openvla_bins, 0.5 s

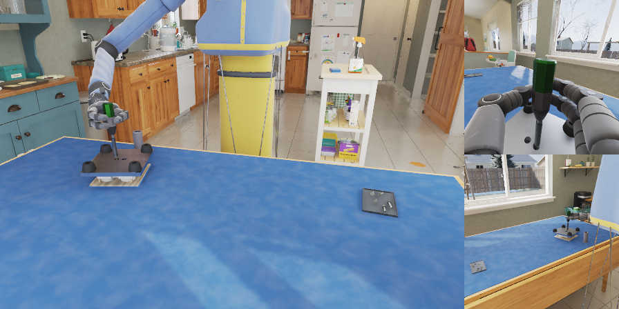R -417 -116 1125, 49 37 -79, -87 17 -46, 18, tips 0 -21 175, 15 19 176, -15 19 176. Base. Camera 522, 0 -93 -38

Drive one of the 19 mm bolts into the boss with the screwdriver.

129 131 129 128 128 128 5 128 128 128 128 128 128 128 128 128 128 128 128
